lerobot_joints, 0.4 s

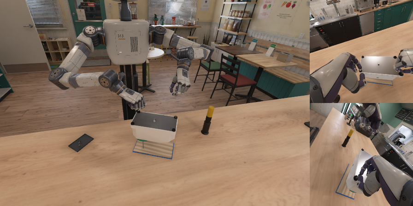R joints 52 33 -60 102 65 -54 -3, 540 -5 213, 6 19 -98, 49 85 20, 0, tips 18 34 107, 20 50 107, 7 45 64, -10 42 57, -21 41 52. L joints 62 57 -61 115 60 -61 65, 562 162 301, 0 -43 -90, -100 0 0, 6, tips 18 -32 106, 18 -62 108, 6 -44 74, -10 -40 66, -21 -39 60. Torso joints 759. Base. Camera 1192 -97 687, -81 22 -55, 25 97 2
{"right_j1.pos": 51.8, "right_j2.pos": 33.0, "right_j3.pos": -59.9, "right_j4.pos": 102.5, "right_j5.pos": 65.1, "right_j6.pos": -54.1, "right_j7.pos": -2.8, "right_grip.pos": 0, "right_thumb_x.pos": 18.5, "right_thumb_y.pos": 34.5, "right_thumb_z.pos": 106.5, "right_index_x.pos": 20.0, "right_index_y.pos": 50.3, "right_index_z.pos": 107.2, "right_middle_x.pos": 6.8, "right_middle_y.pos": 44.6, "right_middle_z.pos": 64.4, "right_ring_x.pos": -10.1, "right_ring_y.pos": 42.4, "right_ring_z.pos": 57.3, "right_little_x.pos": -21.3, "right_little_y.pos": 40.8, "right_little_z.pos": 52.3, "left_j1.pos": 62.2, "left_j2.pos": 56.7, "left_j3.pos": -61.0, "left_j4.pos": 115.0, "left_j5.pos": 59.6, "left_j6.pos": -60.9, "left_j7.pos": 65.3, "left_grip.pos": 6, "left_thumb_x.pos": 17.6, "left_thumb_y.pos": -31.7, "left_thumb_z.pos": 106.2, "left_index_x.pos": 18.1, "left_index_y.pos": -62.2, "left_index_z.pos": 108.1, "left_middle_x.pos": 6.4, "left_middle_y.pos": -43.5, "left_middle_z.pos": 73.9, "left_ring_x.pos": -10.2, "left_ring_y.pos": -40.3, "left_ring_z.pos": 65.7, "left_little_x.pos": -21.0, "left_little_y.pos": -39.3, "left_little_z.pos": 60.0, "t1.pos": 759.1, "forward.pos": 0.0, "left.pos": 0.0, "turn_left.pos": 0.0}

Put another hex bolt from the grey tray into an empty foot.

{"right_j1.pos": 49.3, "right_j2.pos": 34.3, "right_j3.pos": -58.9, "right_j4.pos": 103.5, "right_j5.pos": 64.5, "right_j6.pos": -49.3, "right_j7.pos": -4.6, "right_grip.pos": 0, "right_thumb_x.pos": 18.4, "right_thumb_y.pos": 36.6, "right_thumb_z.pos": 105.5, "right_index_x.pos": 20.3, "right_index_y.pos": 47.2, "right_index_z.pos": 105.5, "right_middle_x.pos": 6.9, "right_middle_y.pos": 44.6, "right_middle_z.pos": 64.4, "right_ring_x.pos": -10.5, "right_ring_y.pos": 41.9, "right_ring_z.pos": 57.6, "right_little_x.pos": -20.9, "right_little_y.pos": 40.0, "right_little_z.pos": 53.2, "left_j1.pos": 62.2, "left_j2.pos": 56.7, "left_j3.pos": -61.0, "left_j4.pos": 114.9, "left_j5.pos": 59.6, "left_j6.pos": -60.9, "left_j7.pos": 65.3, "left_grip.pos": 7, "left_thumb_x.pos": 17.7, "left_thumb_y.pos": -31.7, "left_thumb_z.pos": 106.2, "left_index_x.pos": 17.6, "left_index_y.pos": -61.7, "left_index_z.pos": 107.8, "left_middle_x.pos": 6.3, "left_middle_y.pos": -43.3, "left_middle_z.pos": 73.3, "left_ring_x.pos": -10.2, "left_ring_y.pos": -40.2, "left_ring_z.pos": 65.4, "left_little_x.pos": -20.5, "left_little_y.pos": -38.6, "left_little_z.pos": 59.4, "t1.pos": 759.2, "forward.pos": 0.0, "left.pos": 0.0, "turn_left.pos": 0.0}
